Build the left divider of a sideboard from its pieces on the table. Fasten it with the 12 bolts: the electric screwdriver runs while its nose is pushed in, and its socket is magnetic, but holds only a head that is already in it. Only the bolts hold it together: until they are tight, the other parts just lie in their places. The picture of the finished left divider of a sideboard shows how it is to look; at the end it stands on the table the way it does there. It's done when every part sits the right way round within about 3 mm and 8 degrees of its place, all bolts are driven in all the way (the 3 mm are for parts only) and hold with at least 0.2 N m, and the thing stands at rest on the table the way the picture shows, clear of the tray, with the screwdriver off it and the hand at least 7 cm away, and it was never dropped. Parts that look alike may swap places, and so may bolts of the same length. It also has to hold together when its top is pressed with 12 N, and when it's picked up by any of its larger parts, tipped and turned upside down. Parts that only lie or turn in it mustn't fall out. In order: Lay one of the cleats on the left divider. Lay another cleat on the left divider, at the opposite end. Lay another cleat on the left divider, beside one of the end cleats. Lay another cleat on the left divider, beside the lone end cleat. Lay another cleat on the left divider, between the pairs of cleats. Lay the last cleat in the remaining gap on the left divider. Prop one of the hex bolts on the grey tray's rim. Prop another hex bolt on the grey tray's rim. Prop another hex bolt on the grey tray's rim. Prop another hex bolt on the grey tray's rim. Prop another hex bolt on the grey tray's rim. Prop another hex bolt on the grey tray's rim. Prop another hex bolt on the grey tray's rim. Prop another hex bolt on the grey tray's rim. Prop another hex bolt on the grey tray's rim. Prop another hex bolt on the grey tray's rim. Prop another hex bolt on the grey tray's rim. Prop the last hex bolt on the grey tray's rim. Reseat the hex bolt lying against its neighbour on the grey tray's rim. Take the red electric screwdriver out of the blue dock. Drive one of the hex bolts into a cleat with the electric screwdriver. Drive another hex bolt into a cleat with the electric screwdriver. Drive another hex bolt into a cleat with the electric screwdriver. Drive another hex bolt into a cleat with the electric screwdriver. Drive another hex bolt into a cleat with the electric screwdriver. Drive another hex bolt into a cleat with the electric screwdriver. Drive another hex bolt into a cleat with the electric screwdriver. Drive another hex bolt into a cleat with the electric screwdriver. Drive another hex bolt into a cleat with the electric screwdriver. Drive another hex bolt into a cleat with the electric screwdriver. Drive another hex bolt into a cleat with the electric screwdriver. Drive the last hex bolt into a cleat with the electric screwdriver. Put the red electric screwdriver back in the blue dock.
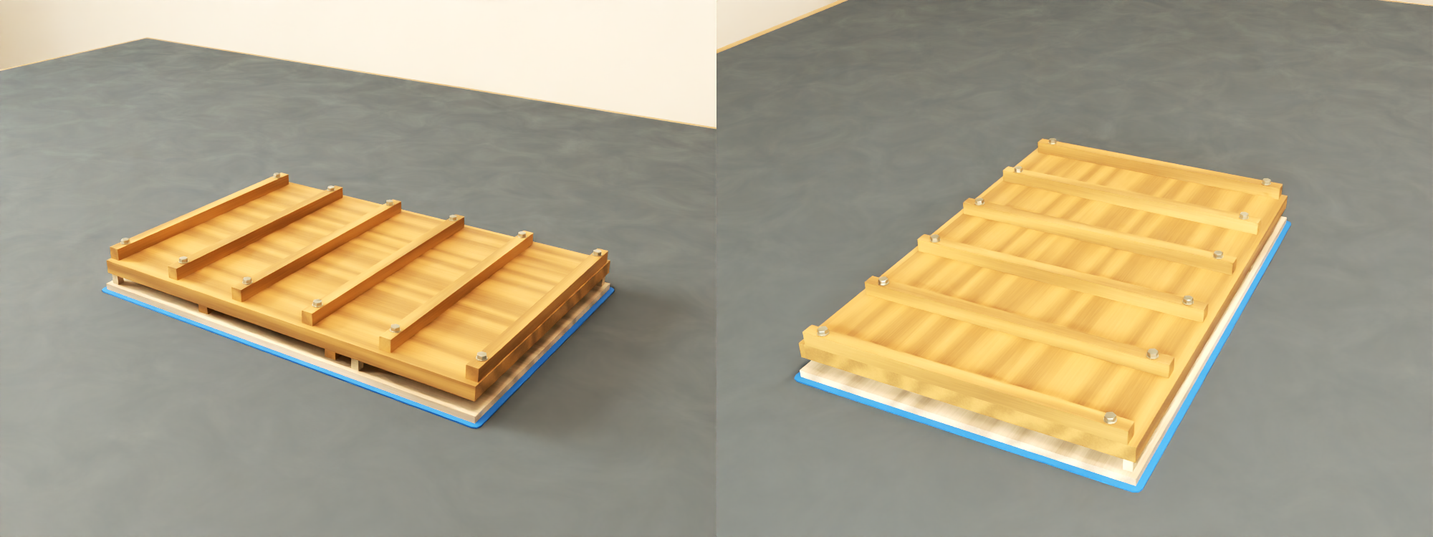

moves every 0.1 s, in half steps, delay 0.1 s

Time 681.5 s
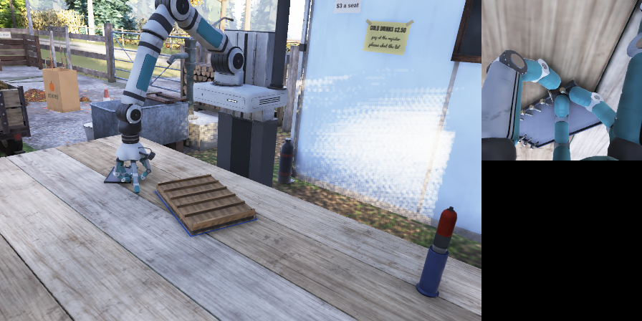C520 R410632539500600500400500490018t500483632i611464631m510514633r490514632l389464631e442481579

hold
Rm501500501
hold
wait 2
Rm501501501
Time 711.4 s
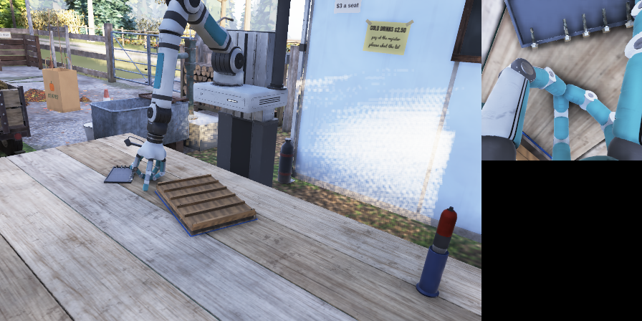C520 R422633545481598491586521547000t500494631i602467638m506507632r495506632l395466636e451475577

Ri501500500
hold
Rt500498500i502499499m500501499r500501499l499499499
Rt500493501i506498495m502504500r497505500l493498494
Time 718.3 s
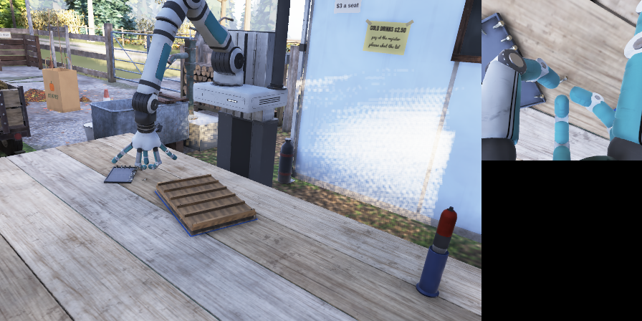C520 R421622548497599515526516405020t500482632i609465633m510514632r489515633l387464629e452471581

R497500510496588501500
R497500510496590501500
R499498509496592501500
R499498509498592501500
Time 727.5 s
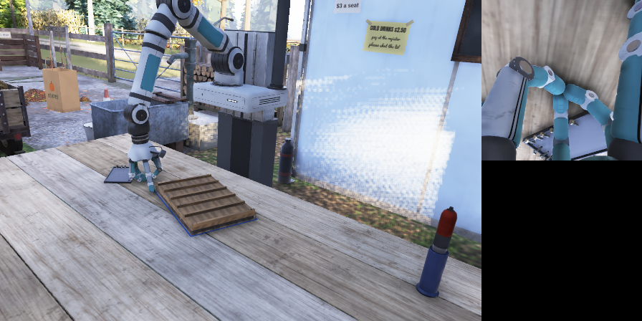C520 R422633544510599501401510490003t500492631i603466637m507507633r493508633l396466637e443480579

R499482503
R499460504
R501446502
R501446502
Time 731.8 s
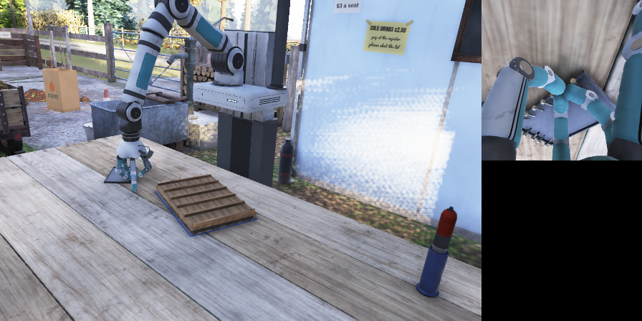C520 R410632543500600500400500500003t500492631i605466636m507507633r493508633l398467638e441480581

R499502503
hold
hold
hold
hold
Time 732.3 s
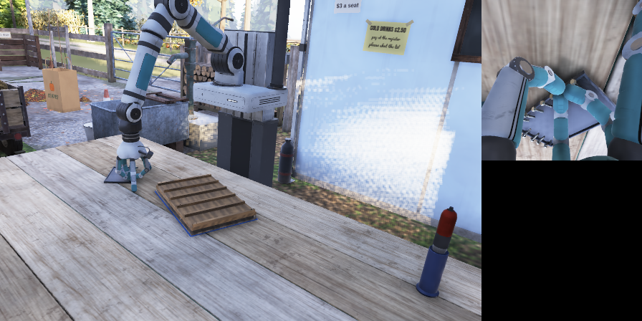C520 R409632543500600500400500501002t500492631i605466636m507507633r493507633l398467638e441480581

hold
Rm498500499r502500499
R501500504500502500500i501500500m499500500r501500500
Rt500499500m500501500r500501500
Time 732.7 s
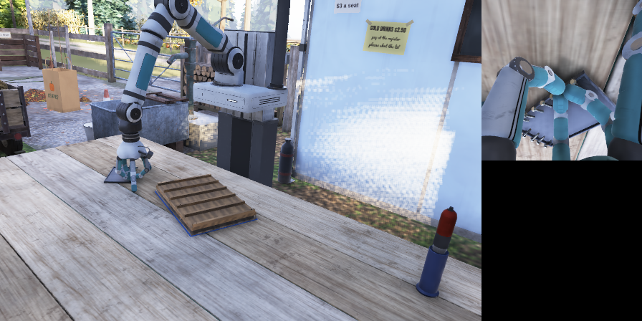C520 R409632543500600500400500501002t500492631i605466636m507507632r493507633l398467638e441480581

Rm501501500r499501500
Rt500498500i500499500
R501500502t500498500i500499500m501502500r499502500
Rt500495500i500500501m503505500r497504500
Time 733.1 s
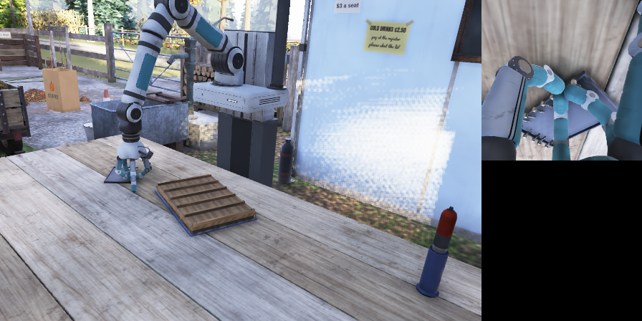C520 R410632544500600500400500501004t500491631i606466635m507507632r493508632l398467638e441480581

Rt500493501i503500498m504507501r495507501l495499497
Ri505499496m504507501r495508501l492498494
Ri506498495m502504501r498505501l492498494
Ri505498496m500502501r499503501l495498495
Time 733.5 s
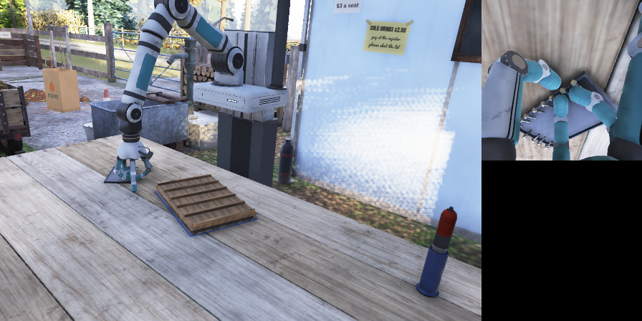C520 R410633544500600500400500501018t500484632i609465633m511514632r489514632l392465634e441480580

Rm499500500
Rm499499500r501499500l496499496
Ri502500498r501498500l498499498
hold
Ri502499498r501499500
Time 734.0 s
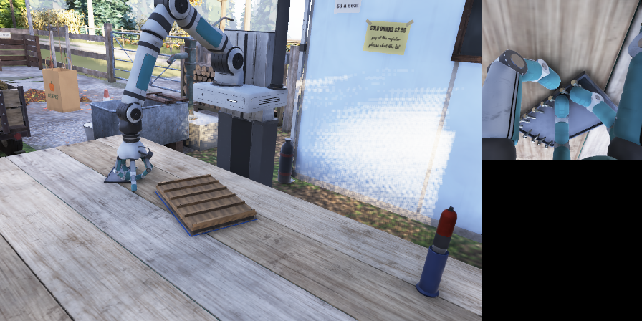C520 R410633544500600500400500501019t500483632i611464631m510514633r489515633l391465633e441480580

Ri503499497l496499496
hold
Ri502500498
Rl498499498
Ri502499498
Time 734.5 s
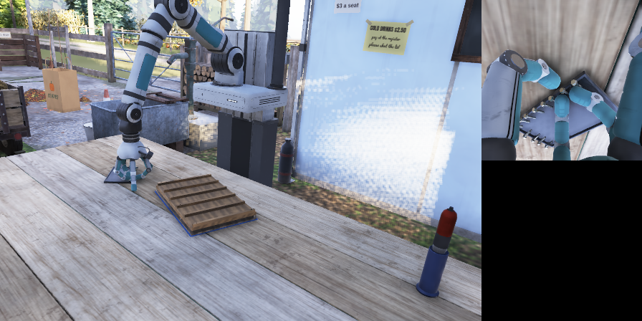C520 R410633544500600500400500501018t500483632i611464631m510514633r490514633l391465632e441480580

hold
Rl496499496
Ri501500499
hold
Rl498499498
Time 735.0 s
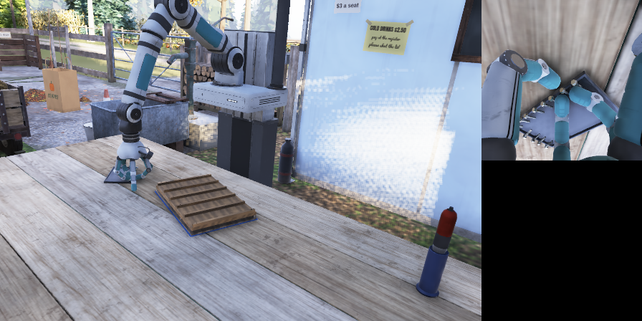C520 R410633544500600500400500501018t500483632i613463629m510514633r490514633l391464633e441480580

hold
hold
Rl496499496
hold
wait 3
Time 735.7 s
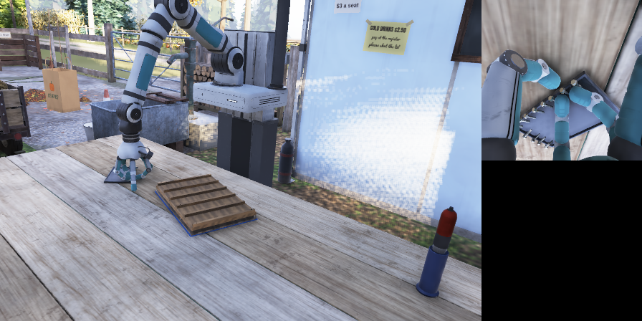C520 R410633544500600500400500501018t500483632i613464629m510514633r490514633l391465632e441480580

hold
hold
hold
hold
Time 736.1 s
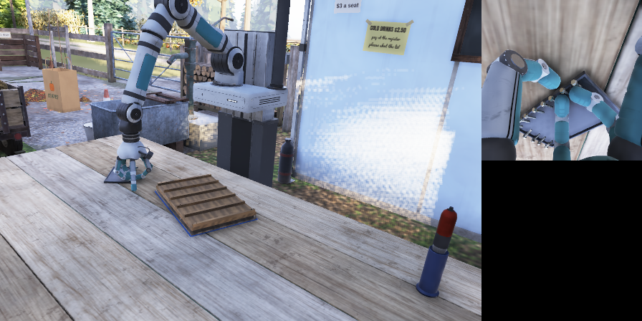C520 R410633544500600500400500501018t500483632i613464629m510514633r490514633l391465632e441480580

hold
hold
hold
hold
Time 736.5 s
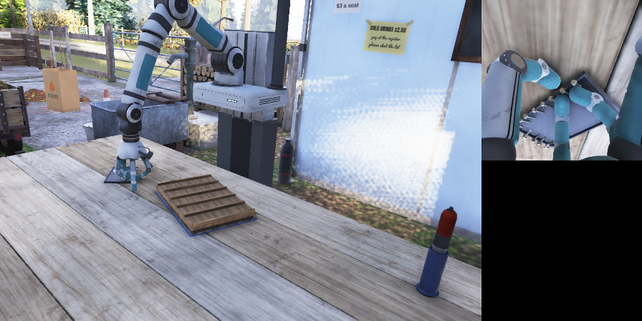C520 R410633544500600500400500501018t500483632i613464629m510514633r490514633l391465632e441480580

hold
hold
hold
hold
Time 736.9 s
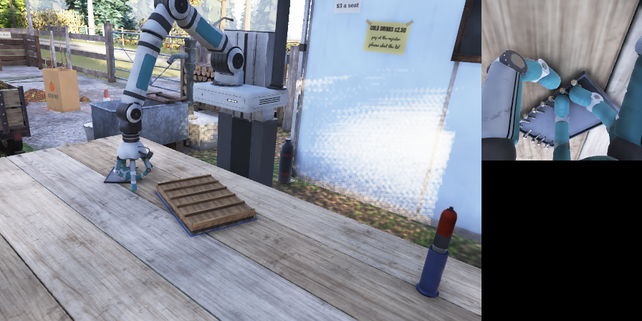C520 R410633544500600500400500501018t500483632i613464629m510514633r490514633l391465632e441480580

hold
hold
hold
hold
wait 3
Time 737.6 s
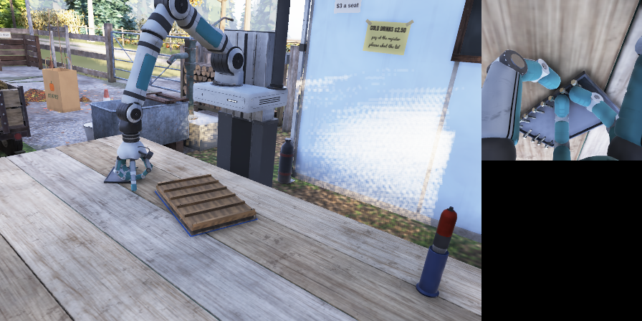C520 R410633544500600500400500501018t500483632i613464629m510514633r490514633l391465632e441480580

hold
hold
hold
hold
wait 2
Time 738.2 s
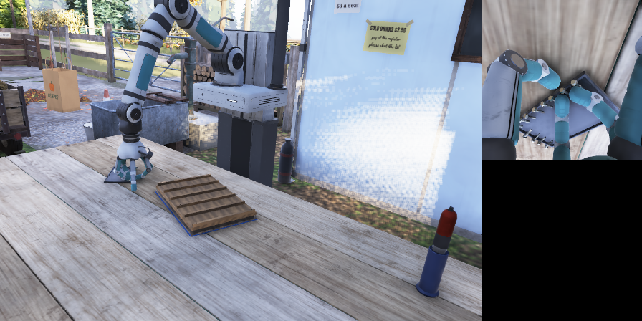C520 R410633544500600500400500501018t500483632i613464629m510514633r490514633l391465632e441480580

hold
hold
hold
R501492502t500499500m500501500r499500500
R501472502
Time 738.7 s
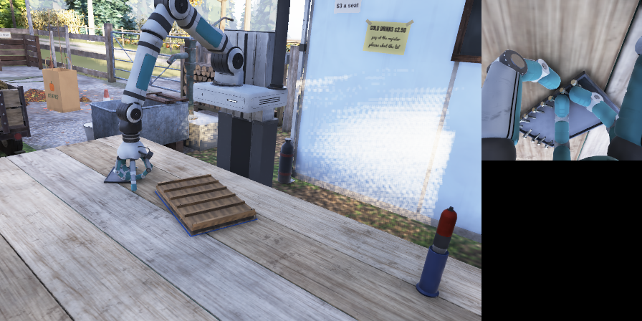C520 R410633544500600500400500501018t500483632i613464629m510514633r490514633l391465632e441480580

R494454502499498498500t500499500
R473452503500496494500
R448466501500494487500
R420490500501492478500
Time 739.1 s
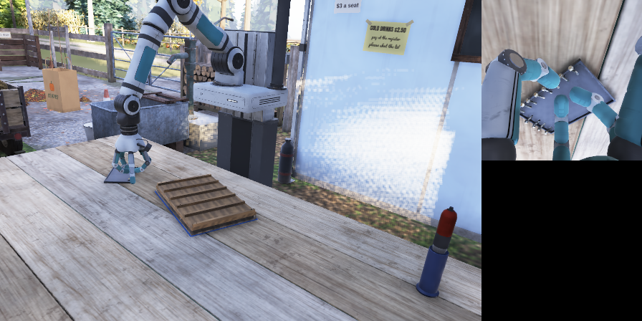C520 R407625544502600500400502500019t500482632i613464629m510515633r489514633l391465632e442476584

R404508499502488474500
R413514500500490477500
R435510501501492483500
R467504503
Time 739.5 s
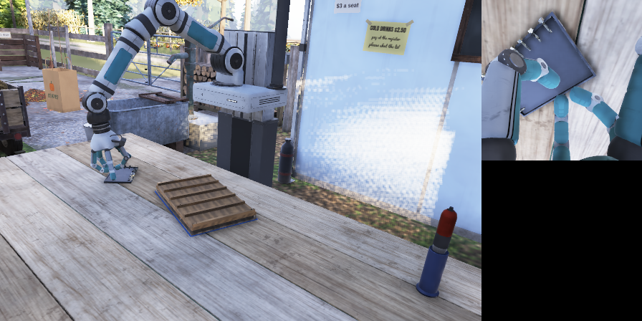C520 R389625543519598502402519493020t500482632i613464629m510515633r489514633l391465632e429487586

hold
hold
hold
hold
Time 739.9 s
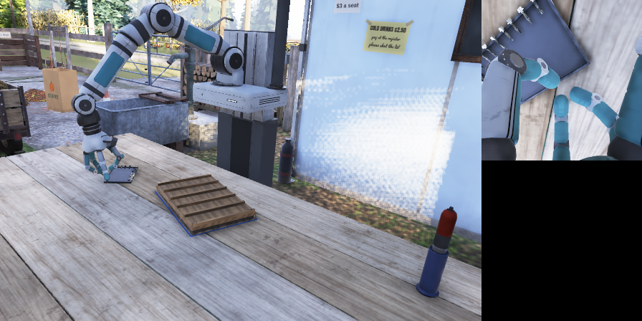C520 R385626543522597502403522491020t500482632i613464629m510515633r489514633l391465632e427492586

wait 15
R501504502
R501524502
R503536501
R507530502500496500500
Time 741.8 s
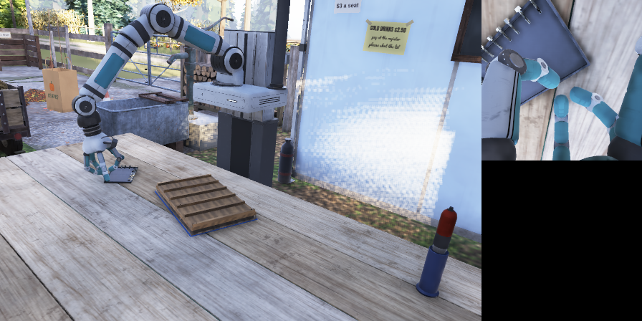C520 R385628543522598502403522491020t500482632i613464629m510515633r489514633l391465632e426493586

R515514501498492501500
R526504502498490501500
R532500502500486500500
R537500502501480497500m501498499
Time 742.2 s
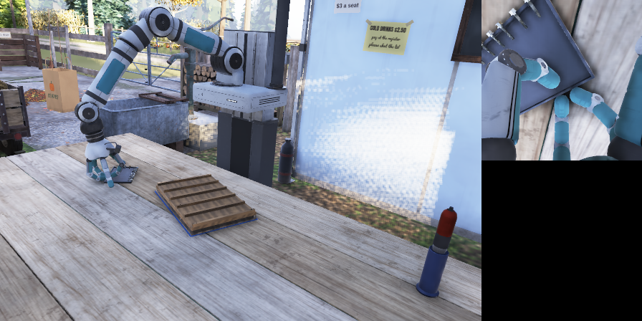C520 R388633543521598503403522486021t500482632i613464629m510517633r489516633l391465632e426495585

R539500502501478497500m501497499r500497499
R539500502500478500500m501496498
R537500504500478500500m501496498r501496498
R534500507500478500500m500495498
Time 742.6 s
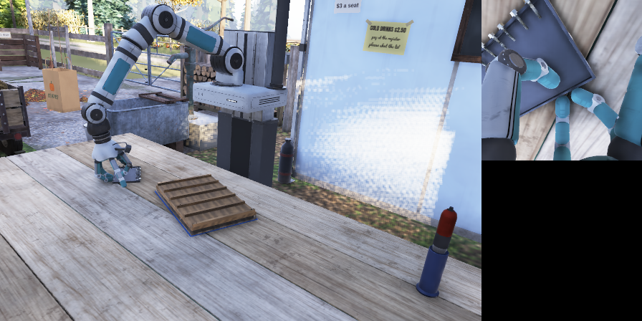C520 R394633543521598506406522473023t500482632i613464629m511517634r489517634l391465632e429492582

R530498507501482497500r501495498
R516494505501488497500m500495498
R505484502500492500500
R503470501m499496498r500496498
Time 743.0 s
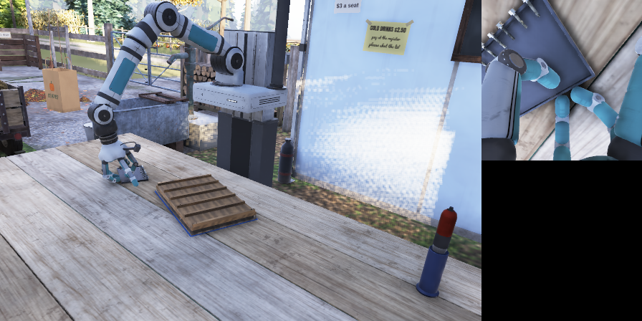C520 R400633543520597509411522460021t500482632i613464629m511515633r490516633l391465632e432491581

R503464501m499499499r500499499
R501476502m499502501r500501500
Rr500502501
Rr500502501
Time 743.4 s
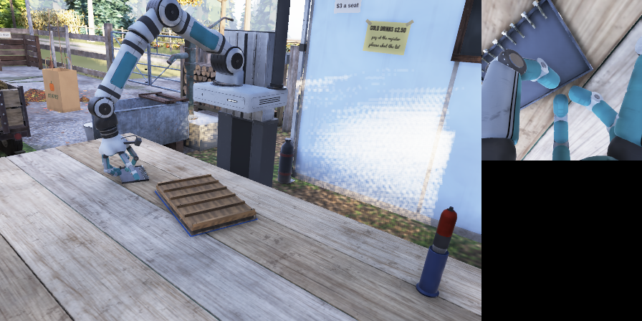C520 R400627543520598509412522458017t500482632i613464629m510512631r490512632l391465632e434486582

hold
hold
hold
hold
R501498502
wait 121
R501496502
R501476502
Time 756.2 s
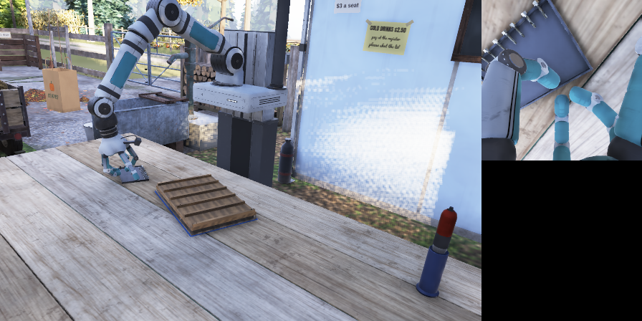C520 R400627543520598509412522458019t500482632i613464629m510514632r490514632l391465632e433486582

R500454500
R501448502
R501454504
R499470503
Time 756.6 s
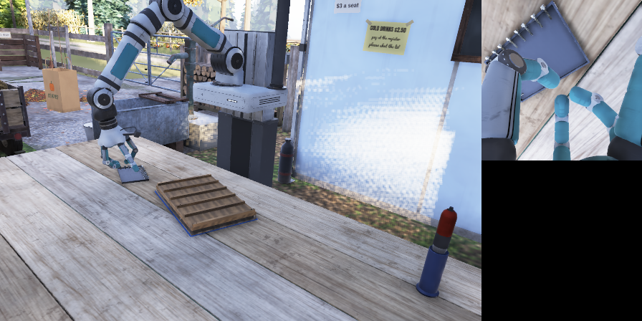C520 R400618543520598509412522458019t500482632i613464629m510514632r490514632l391465632e436481584

hold
hold
hold
hold
hold
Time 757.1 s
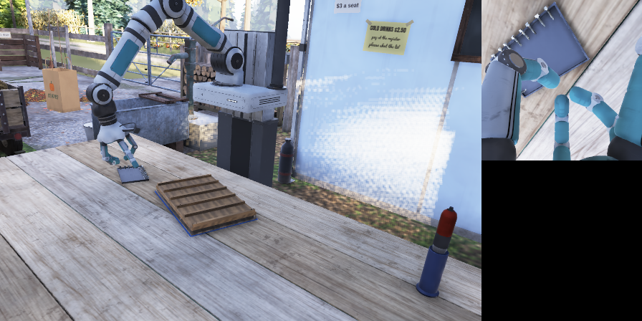C520 R400616543520598509412522458019t500482632i613464629m510514632r490514632l391465632e437479586

Rt500495504i498500502m503504504r497504504l498499498
Rt500480512i490503508m514519514r486519514l506502504
Rt500454517i481506513m526536517r474536517l516505510
Rt500441511i476508515m535548511r465548511l520506512
Rt500450503i481506511m531543502r469542502l518506509
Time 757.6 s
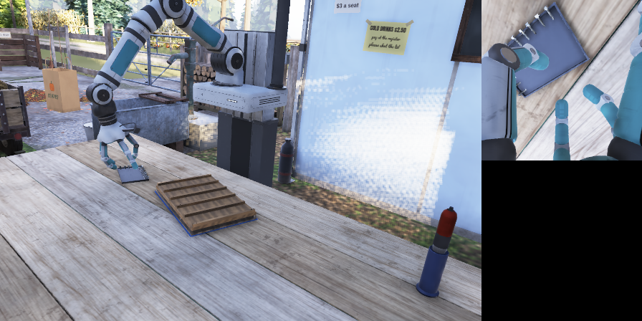C520 R400616543520598509412522458076t500453648i601467638m527537648r473537648l401468640e437479585

Rt500469497r480528497
Rt500486497
hold
Rm501502499
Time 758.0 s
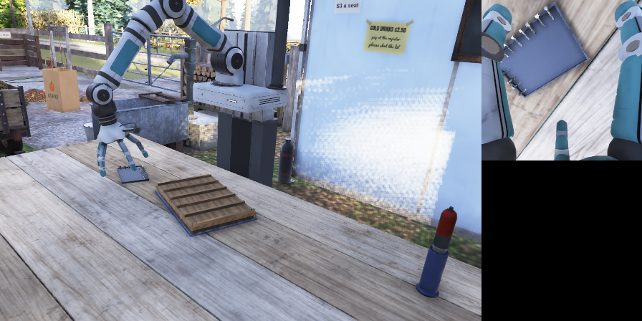C520 R400616543520598509412522458158t500411647i586472647m552571647r448572647l414472646e437479585

hold
R503488501
R504462501
R516442497500496500500t500504500i497501500m499498500r501498499l503501500
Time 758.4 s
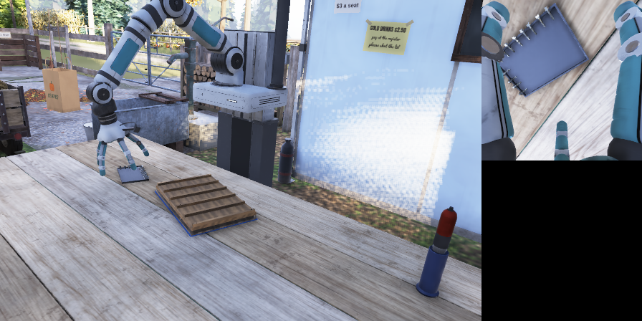C520 R400614543520598509412522458158t500410646i586472647m553573647r448573647l414472646e437479586

R539438489500492500500t500507500i494502500m497495500r503495499l506502500
R561448479499486503500t500510500i491503500m495492500r505493500l509503500
R579460471499482503500t500511500i490503500m494491500r506492500l510503500
R590470465499480503500t500509500i490503500m494491500r506491500l510503500
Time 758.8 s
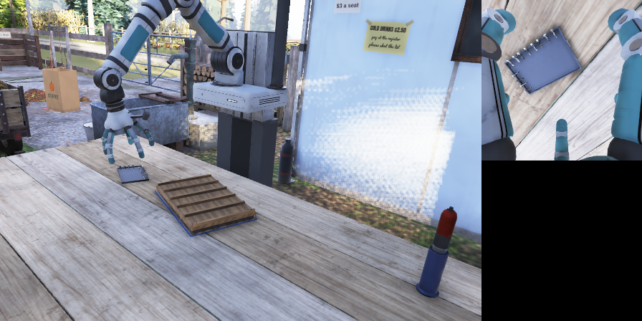C520 R408603540518598510414521453151t500417647i580474647m549568647r451568647l420474647e445470588

R593474464499478503500t500507500i490503500m493491500r506491500l510503500
R596474465497478503500t500505500i490503500m493492500r506491500l511503500
R598472465496478501500t500505500i490503500m493491500r506491500l511504500
R596472465496478501500t500506500i490503500m494491500r507491500l511504500
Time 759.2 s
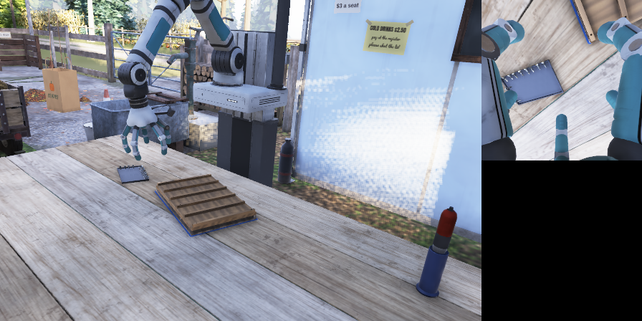C520 R431596531513599511424517437125t500428647i566478647m541556647r459556647l434478647e458463586

R594474466496478501500t500507500i490503500m494491500r507491500l511504500
R591474465496478501500t500508500i491503500m498497500r503497500l504501500
R591474465498480501500t500508500i496501500m497497500r503496500l504501500
R591474463496480501500t500509500i497501500m498497500
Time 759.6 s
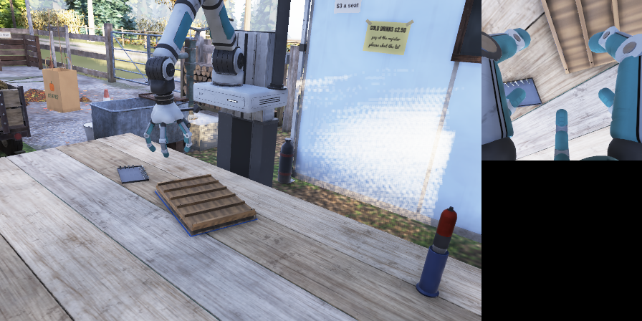C520 R449592524510599511434515426106t500435647i556481647m535548647r465548647l445482647e469459586

R593476462496478501500t500501500i493502499m495493499r505493499l508503499
R593480464496478501500t500511499i478507496m486481496r514481496l522507496
R591480465496478501500t500521496i467511491m480472491r520472491l533511491
R591478463496478501500t500502500i505499501m503504501r497504501l495498501
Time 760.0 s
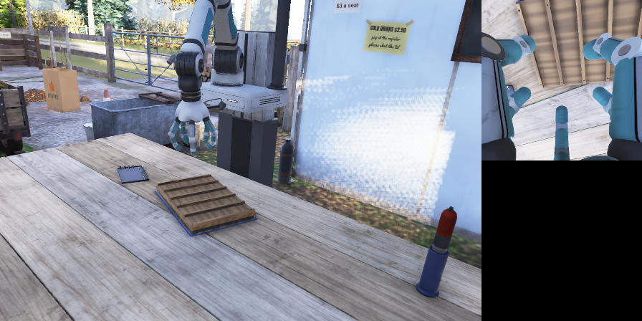C520 R469587515506599510447512416090t500442647i548484646m530541646r470541646l452485646e480458584

R595476463496478501500i516495503
R598474465496478499500i522493504
R596474465496480499500
R595474463496480499500l496499500
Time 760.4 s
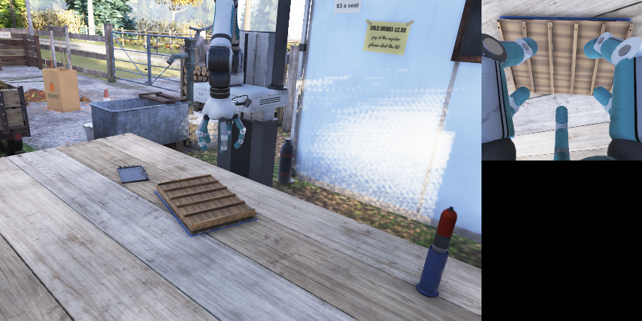C520 R493581505503600508463509407092t500445647i551483647m531543647r469543647l449483647e489458583

R595474463496478499500
R593474464496478499500
R591474465496478499500
R591474465494478500500
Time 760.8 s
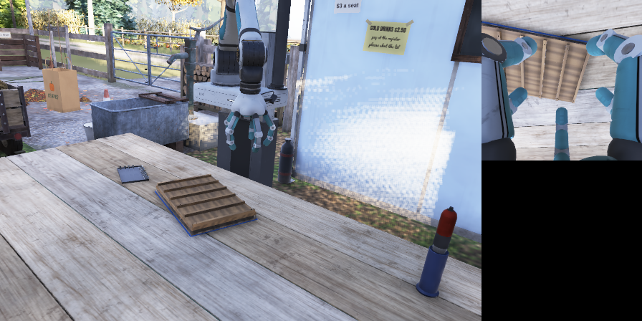C520 R514576497501600506479506402095t500444647i553483647m532545647r468545647l447483647e498461580

R593474468494478500500
R593474468496478499500
R592474466496480499500
R586476467496482499500
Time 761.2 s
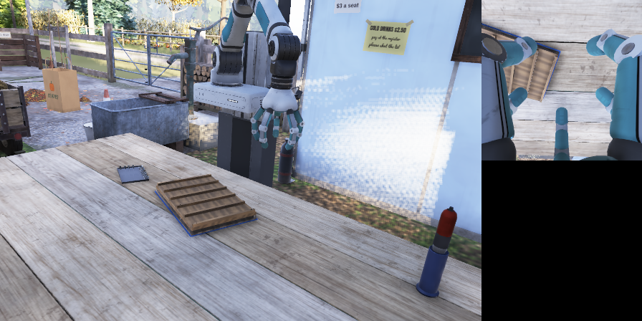C520 R532571490500600503494503400095t500444647i553483647m533545647r468545647l447483647e506465577

R571482474496484499500
R549488483497488499500
R523492494
R504496501497498499500
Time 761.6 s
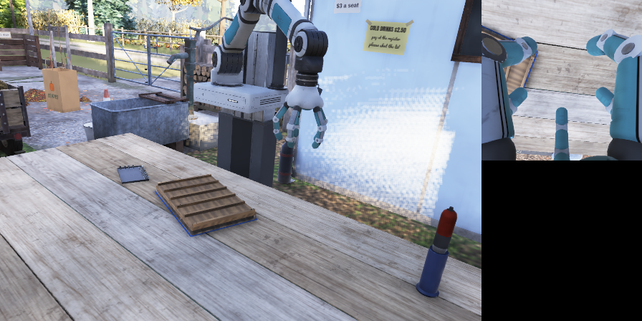C520 R548568483500600501506501400095t500444647i553483647m533545647r468545647l447483647e513471574

R497498503
hold
hold
hold
B500504500
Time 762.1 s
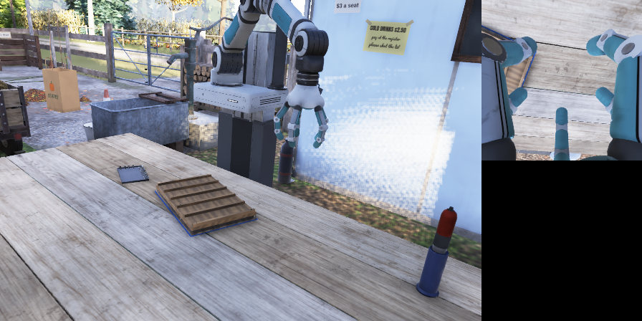C520 R548568483500600500507500400095t500444647i553483647m533545647r468545647l447483647e514471574

B500510500
B500517500
B500524500
B500531500
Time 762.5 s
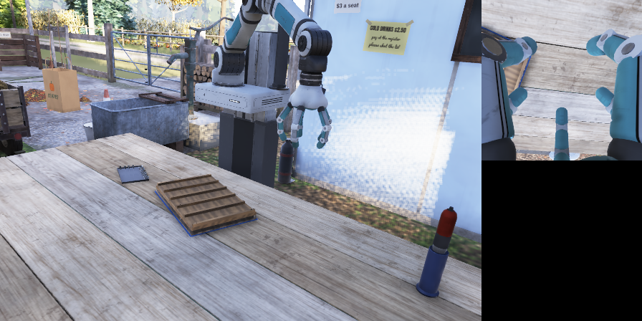C520 R551567481500600500507499400095t500444647i553483647m533545647r468545647l447483647e517471571

B500536500
B500540500
B499545500
B499549500
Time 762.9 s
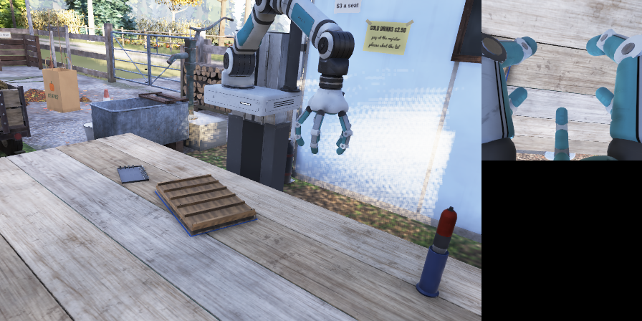C520 R563568470500600500507500400095t500444647i553483647m533545647r468545647l447483647e528471561

B500552501
B500554501
B499555500
B499555500
